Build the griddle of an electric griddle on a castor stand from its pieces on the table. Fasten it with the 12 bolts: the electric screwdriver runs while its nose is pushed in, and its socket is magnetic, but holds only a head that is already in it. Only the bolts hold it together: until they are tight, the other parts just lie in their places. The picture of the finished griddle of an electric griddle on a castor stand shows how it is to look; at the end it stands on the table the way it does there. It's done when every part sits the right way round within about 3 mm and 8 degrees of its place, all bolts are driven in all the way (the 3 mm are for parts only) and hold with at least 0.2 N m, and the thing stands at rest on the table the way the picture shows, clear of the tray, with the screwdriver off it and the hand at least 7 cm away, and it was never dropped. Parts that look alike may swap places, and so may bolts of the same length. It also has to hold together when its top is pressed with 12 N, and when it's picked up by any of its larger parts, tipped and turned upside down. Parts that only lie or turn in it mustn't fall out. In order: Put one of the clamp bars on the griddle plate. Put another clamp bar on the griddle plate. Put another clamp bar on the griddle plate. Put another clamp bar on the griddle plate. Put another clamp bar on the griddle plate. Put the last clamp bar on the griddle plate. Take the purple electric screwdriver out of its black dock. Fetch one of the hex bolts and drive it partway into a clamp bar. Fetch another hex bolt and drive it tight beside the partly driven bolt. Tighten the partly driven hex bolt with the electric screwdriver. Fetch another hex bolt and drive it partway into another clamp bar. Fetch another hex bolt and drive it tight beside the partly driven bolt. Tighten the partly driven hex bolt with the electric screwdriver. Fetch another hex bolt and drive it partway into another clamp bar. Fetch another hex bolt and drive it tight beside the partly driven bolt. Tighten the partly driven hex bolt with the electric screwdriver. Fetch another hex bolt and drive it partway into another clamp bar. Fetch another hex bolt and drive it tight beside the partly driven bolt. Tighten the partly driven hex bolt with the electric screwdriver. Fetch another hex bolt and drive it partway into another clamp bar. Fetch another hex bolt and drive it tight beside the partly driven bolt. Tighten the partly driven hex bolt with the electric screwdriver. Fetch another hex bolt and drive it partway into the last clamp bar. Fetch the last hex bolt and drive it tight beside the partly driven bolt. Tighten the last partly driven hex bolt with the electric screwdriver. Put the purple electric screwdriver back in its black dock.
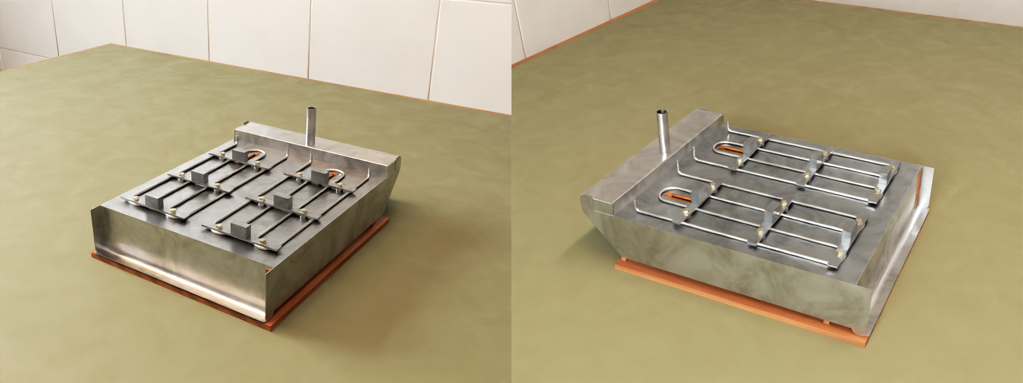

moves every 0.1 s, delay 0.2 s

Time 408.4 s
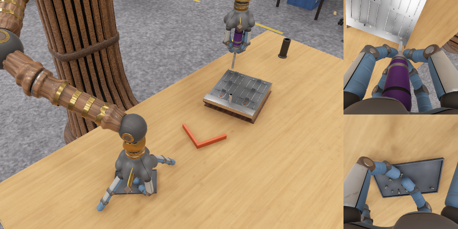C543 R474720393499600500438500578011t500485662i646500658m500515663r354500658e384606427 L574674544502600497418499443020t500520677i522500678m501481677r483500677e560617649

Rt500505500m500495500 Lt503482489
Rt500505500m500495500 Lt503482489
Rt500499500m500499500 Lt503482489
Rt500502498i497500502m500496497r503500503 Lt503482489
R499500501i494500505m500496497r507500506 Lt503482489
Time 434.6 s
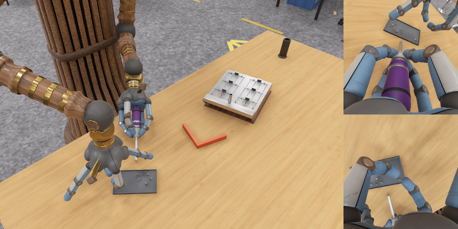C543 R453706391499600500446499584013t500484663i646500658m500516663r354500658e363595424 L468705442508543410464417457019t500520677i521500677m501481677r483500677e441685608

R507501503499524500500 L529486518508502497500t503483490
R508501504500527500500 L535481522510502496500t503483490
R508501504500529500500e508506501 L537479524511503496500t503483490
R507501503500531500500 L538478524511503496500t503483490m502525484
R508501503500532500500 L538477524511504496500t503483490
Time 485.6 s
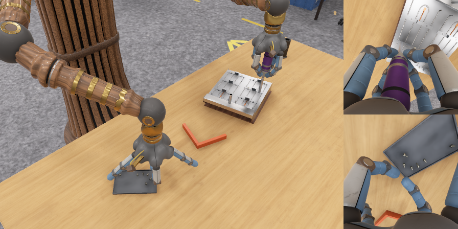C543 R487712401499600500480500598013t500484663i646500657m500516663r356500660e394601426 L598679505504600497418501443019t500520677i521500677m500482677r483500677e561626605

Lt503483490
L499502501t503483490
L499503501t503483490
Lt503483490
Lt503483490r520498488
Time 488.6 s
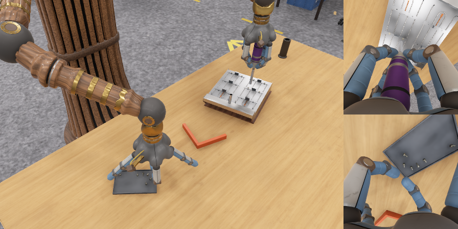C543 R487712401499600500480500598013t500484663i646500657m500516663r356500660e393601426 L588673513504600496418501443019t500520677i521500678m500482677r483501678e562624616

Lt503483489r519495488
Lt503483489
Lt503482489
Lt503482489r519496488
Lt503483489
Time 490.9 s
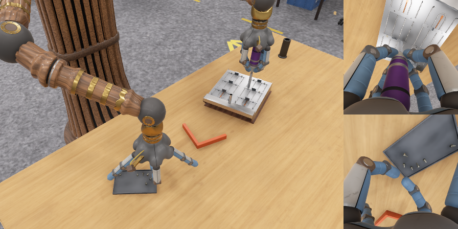C543 R487712401499600500480500598013t500484663i646500657m500516663r356500660e393601427 L587677512504600497418501443019t500520677i521501678m501482677r483500677e562624615

L500500501t503482489
L500500503t503482489
L499499503t503482489
L498499503t503482489e501497499
L497500502t503482489
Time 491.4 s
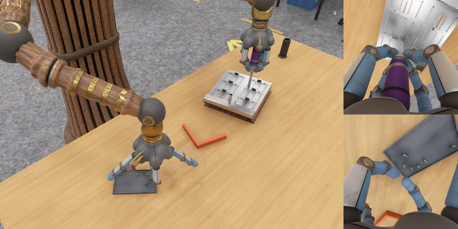C543 R487712401499600500480500598013t500484663i646500657m500516663r356500660e394601427 L588677512503600496418501443019t500520677i522501678m501482677r483500677e562624616

L497500500t503482489
L497499499t503483489m503524484
L498499498t503483489
L500500498t503483489r519497488
L501500499t503483489i468503478
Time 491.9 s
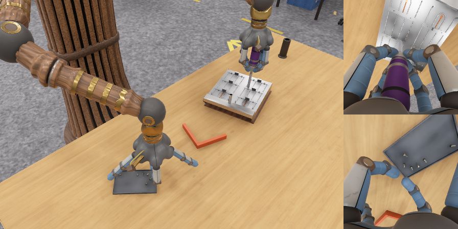C543 R487712401499600500480500598013t500484663i646500657m500516663r356500660e394601427 L587677512504600496418501443019t500520677i522501678m501482677r484500677e562624616

L501499500t503483490
L500500501t503483489i468502478m502524484
L499501502t503482489
L499502502t503482490
L499504501t503483489
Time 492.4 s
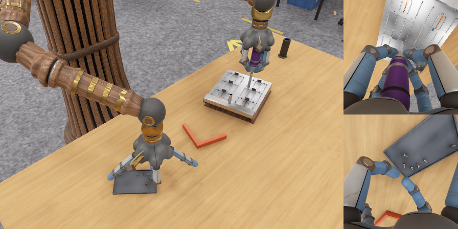C543 R487712401499600500480500598013t500484663i646500657m500516663r356500660e394601427 L587678512503600497418501443019t500520677i521501678m501482677r483500677e562624615

L499504501t503483489
L499503501t503483490
L499503501t503483490r519498489
Lt503483490
Lt503483490
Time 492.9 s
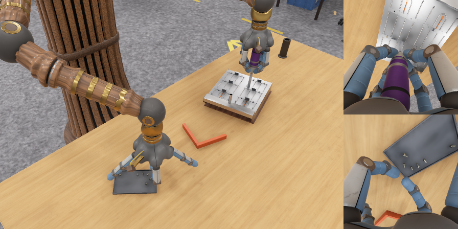C543 R487712401499600500480500598013t500484663i646500657m500516663r356500660e394601427 L587679512504600497418501443019t500520677i521501678m501482677r483500677e562624615

Lt503483490
Lt503482490
Lt503482490
L499502501t503482489
L500502501t503483489
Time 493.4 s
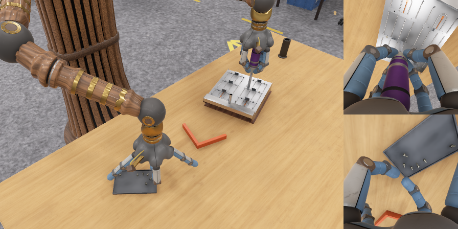C543 R487712401499600500480500598013t500484663i646500657m500516663r356500660e394601427 L587679512504600497418501443019t500520677i522501678m501482677r483500678e562624615

L500502501t503483489
Lt503483489
Lt503483489
L499502501t503483489i468502477
Lt503483489
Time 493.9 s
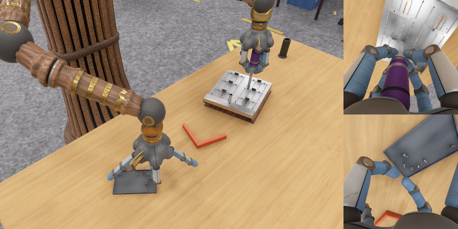C543 R487712401499600500480500598013t500484663i646500657m500516663r356500660e394601427 L587679512504600497418501443019t500520677i521501678m501482677r483500678e562625615

Lt503483490i468502478m503523485
L499502502t503482489i467506476m507523485r519494488
Lt503483489i468506477
Lt503483489i469504478
Lt503483490
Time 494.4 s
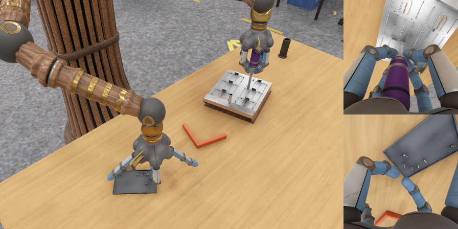C543 R487712401499600500480500598013t500484663i646500657m500516663r356500660e394601427 L587679512504600496418501442019t500520677i521500677m500482677r483501678e562625616

Lt503482490
Lt503482489
Lt503482489i468504478
Lt503483489
Lt503482489
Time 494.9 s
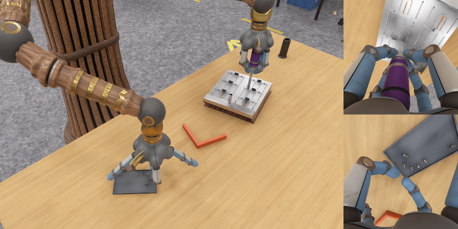C543 R487712401499600500480500598013t500484663i646500657m500516663r356500660e394601427 L587679512504600496418501443019t500520677i522500678m500482677r483501677e562625616

Lt503482489
L500498501t503482489
L500494501t503483489
L500492501t503482489
L500489501t503482489
L500485503500501499500t503482489
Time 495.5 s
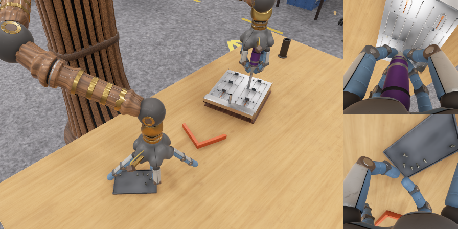C543 R487712401499600500480500598013t500484663i646500657m500516663r356500660e394601427 L587678512504600497418501443019t500520677i522500678m500482677r483501678e562624615

L499487504t503482489e504492499
L498492504t503482489
L499495503t503482489
Lt503482489
Lt503482489
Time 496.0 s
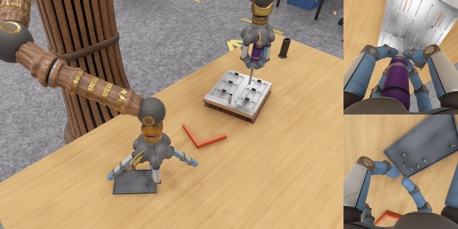C543 R487712401499600500480500598013t500484663i646500657m500516663r356500660e393601426 L587674513504600497418502443019t500520677i522501678m501482677r483500677e563622616

Lt503482489
Lt503482489
Lt503482489
Lt503482489
Lt503482489
Lt503482489
Lt503482489r518497489
Lt503482489
Lt503482489
Lt503482489
Lt503482489
Lt503482489
Lt503482489
Lt503482489
Lt503482489
Lt503482489
Lt503482489
Lt503482489
Lt503482489
Lt503482489
Lt503482489
Lt503482489
Lt503482489
Lt503482489
Lt503482489
Lt503482489
Lt503482489
Lt503482489
Lt503482489
Lt503482489
Lt503482489
Lt503482489
Lt503482489
Lt503482489
Lt503482489
Lt503482489
Lt503482489
Lt503482489
Lt503482489
Lt503482489i467503477
R499500501 Lt503482489
R497502501 Lt503482489
R495506500500499500500 Lt503482489
R493511500500498500500 Lt503482489
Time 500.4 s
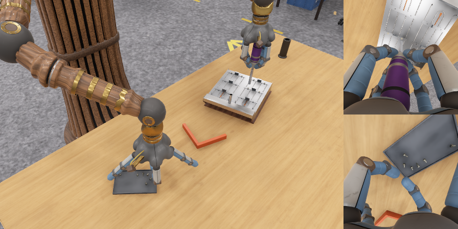C543 R487712401499600500480500598013t500484663i646500657m500516663r356500660e394601427 L588674513504600497418502443019t500520677i522500678m501482677r483500678e563622617

R493514500500498500500 Lt503482489
R495512500 Lt503482489
R497509501500499499500 Lt503482489
R498505501 Lt503482489
R499502500 Lt503482489
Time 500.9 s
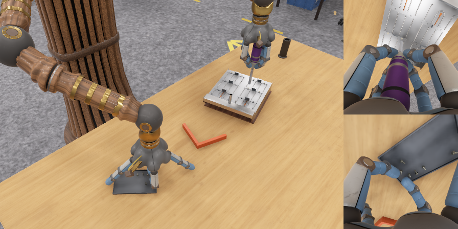C543 R484718401499600500477500597013t500484663i646500657m500516663r356500660e393605427 L588674513504600497418502443019t500520677i522500678m501482677r483500678e563622617

R499500500 Lt503482489m503523485
Lt503482489
Lt503482489
Rt500504500m500496500r498500498 Lt503482489
Rt500505500m500495500 Lt503482489
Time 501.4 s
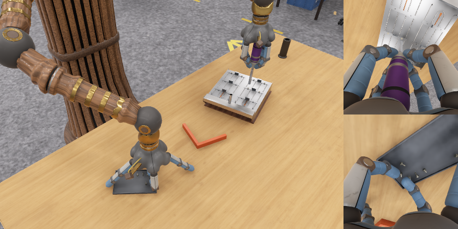C543 R484720401500600500477500597013t500484663i646500657m500516663r356500660e392606428 L588674513504600497418502443019t500520677i522500678m501482677r483500678e563622617

Rt500505500 Lt503482489
Rt500505500m500495500 Lt503482489
Rt500505500m500495500 Lt503482489
Rt500505500m500495500 Lt503482489
Rt500501499i499500501m500498498 Lt503482489
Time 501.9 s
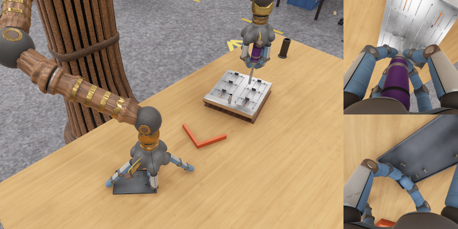C543 R484720401500600500477500597000t500491663i646500657m500510663r357500661e392606428 L588674513504600497418502443019t500520677i522500678m501482677r483500678e563622617

Rt500503498i495500504m500495497r501500501 Lt503482489
Ri493500506r504500503 Lt503482489
Ri492500506m500495497r505500504 Lt503482489
R499498501i492500506r504500503 Lt503482489
R499497501i492500506m500496497r505500504 Lt503482489
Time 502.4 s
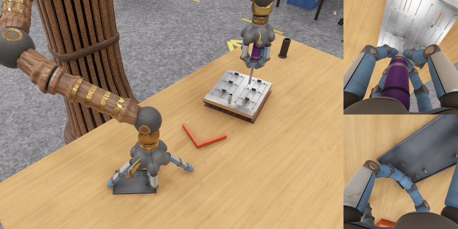C543 R484720401500600500477500597000t500493663i641500662m500508663r360500663e392606428 L588674513504600497418502443019t500520677i522500678m501482677r483500678e563622617

R500493501i492500506r504500503 Lt503482489
R501489501m500497498 Lt503482489
R502486501i496500503r500500499e506492499 Lt503482489
R504486501r499500499 Lt503482489
R505488501r501500500 Lt503482489
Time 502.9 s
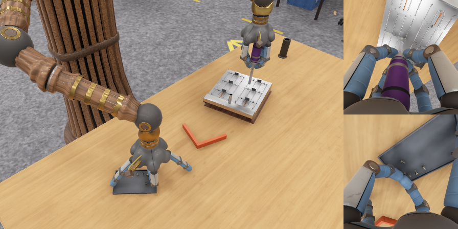C543 R484717401500600500477500597000t500493663i632500669m500508663r366500667e392604427 L588674513504600497418502443019t500520677i522500678m501482677r483500678e563622616

R504492501i501500499r502500501 Lt503482489
R502495500t500502499 Lt503482489
Lt503482489
Lt503482489
Lt503482489
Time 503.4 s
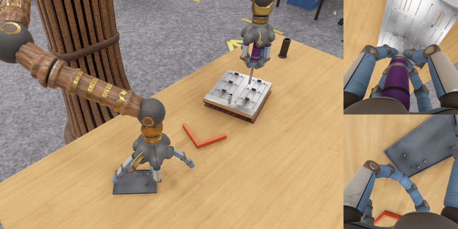C543 R487713401500600500477500597000t500493663i632500668m500508663r368500668e393601427 L588674513504600497418502443019t500520677i522500678m501482677r483500678e563622617

Lt503482489
Rr499500500 Lt503482489
R499499501500501500500 Lt503482489
R497499502500505500500 Lt503482489
R495500503500510500500 Lt503482489
R493500504500517500500 Lt503482489
R491500505500523500500e496502499 Lt503482489
R489500506500528500500 Lt503482489
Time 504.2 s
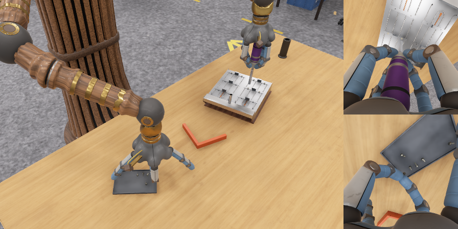C543 R486713402500600500488500599000t500493663i633500668m500508663r367500668e392601427 L588674513504600497418502443019t500520677i522500678m501482677r483500678e563622617

R489500507500530500500 Lt503482489
R489500508500531500500e493504500 Lt503482489
R488501507500531500500 Lt503482489
R489501507500530500500 Lt503482489
R489502508501529500500e495505501 Lt503482489
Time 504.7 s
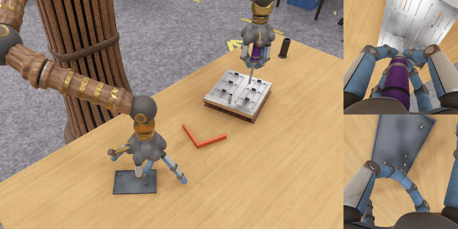C543 R480713405500600500542501591000t500493663i633500668m500508663r367500668e386602426 L588673513504600497418502443019t500520677i522500678m501482677r483500678e563622617

R490501508501530500500 Lt503482489
R489501507500531501500 Lt503482489
R489501508500530501500 Lt503482489
R489501508500529500500e492506501 Lt503482489
R489502507500529500500 Lt503482489
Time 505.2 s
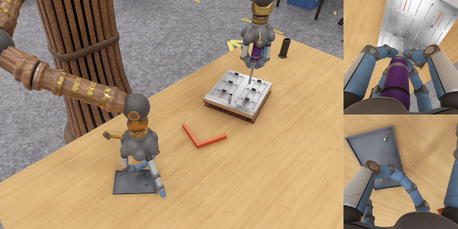C543 R475714409499600500585501553000t500493663i633500668m500508663r367500668e380604426 L588674513504600497418502443019t500520677i522500678m501482677r483500678e563622617

R490503506500527500500 Lt503482489
R492506505501520500500 Lt503482489
R494509504500513500500e500508502 Lt503482489
R497509502500507500500 Lt503482489
R499507501 Lt503482489
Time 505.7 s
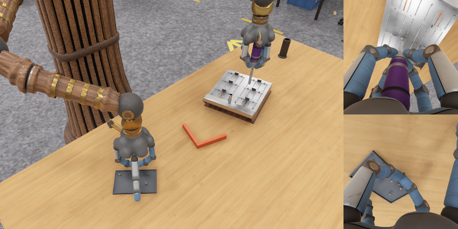C543 R470717412499600500600501508000t500493663i633500668m500508663r367500668e374608427 L588673513504600497418502443019t500520677i522500678m501482677r483500678e563622616

R499504501 L499497501t503482489
R499502501 Lt503482489
Lt503482489
Lt503482489r517497490
Lt503482489
Lt503482489
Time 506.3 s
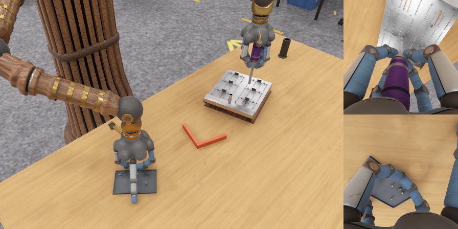C543 R470720412499600500600501504000t500493663i633500668m500508663r366500667e374610427 L588673513504600497418502443019t500520677i522500678m501482677r483500678e563622616

Rr500500499 Lt503482489
Rt500501499m500499499r501500500 Lt503482489i467503476
Rt500499500m500501500r500500501 Lt503482489
Rr499500500 Lt503482489
R499500501t500498500m500502500r502500501 Lt503482489
Rt500497500m500503500r501500500 Lt503482489
Rt500496500m500504500 Lt503482489
Rt500493500i506500496m500507500r497500498 Lt503482489
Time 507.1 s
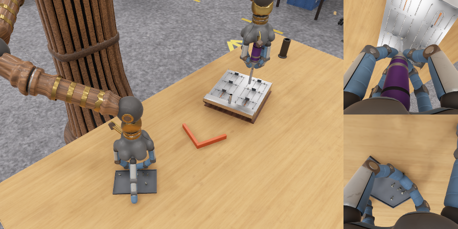C543 R470720412499600500600501504000t500492663i633500668m500509663r366500667e374610427 L588673513504600497418502443019t500520677i522500678m501482677r483500678e563622616

R499500501499501500500i507500495r494500496 Lt503482489
Ri508500493r492500494 Lt503482489
Ri508500493r491500492 Lt503482489
Rr494500495 Lt503482489
Rr496500497 Lt503482489
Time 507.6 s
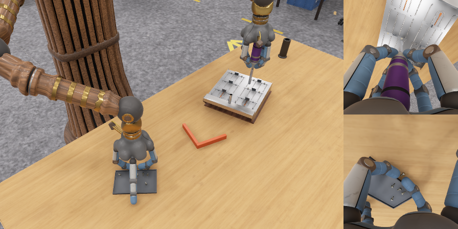C543 R470720412499600500600501503012t500484663i640500662m500516663r359500662e374610427 L588673513504600497418502443019t500520677i522500678m501482677r483500678e563622616

Lt503482489
R500498501 Lt503482489
R499496501 Lt503482489
R499492500 Lt503482489
R499488498 Lt503482489
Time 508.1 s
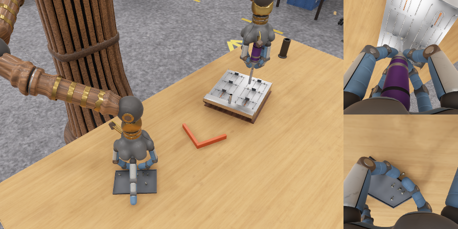C543 R470720412499600500600501503013t500484663i645500658m500516663r354500658e374610427 L588673513504600497418502443019t500520677i522500678m501482677r483500678e563622616

R500485497 Lt503482489
R500487496 Lt503482489
R500490497e504494499 Lt503482489
R500494498 Lt503482489
Lt503482489
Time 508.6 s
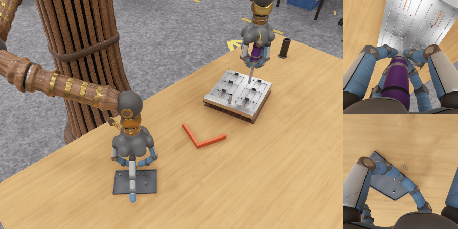C543 R470714411499600500600501503013t500484663i645500658m500516663r354500658e373607426 L588673513504600497418502443019t500520677i522500678m501482677r483500678e563622616

R499500501 Lt503482489r517498490
Lt503482489
Lt503482489
Lt503482489
Lt503482489
Lt503482489
Lt503482489
Lt503482489
Lt503482489
Lt503482489
Lt503482489
Lt503482489r517497490e503493498
Lt503482489e507483500
